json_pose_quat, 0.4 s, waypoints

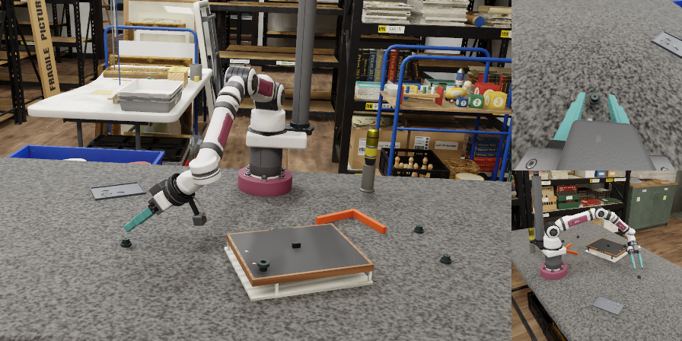R 447 -291 65, -25 -70 -66, -94 34 -1, 38. Camera 1596 27 608, -94 -3 -33, -5 100 4
{"arm": {"position": [0.447, -0.291, 0.065], "rotation": [0.334, 0.520, -0.749, 0.239], "gripper": 0.038}}

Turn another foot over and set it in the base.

{"arm": {"position": [0.445, -0.299, 0.052], "rotation": [0.338, 0.519, -0.747, 0.242]}}
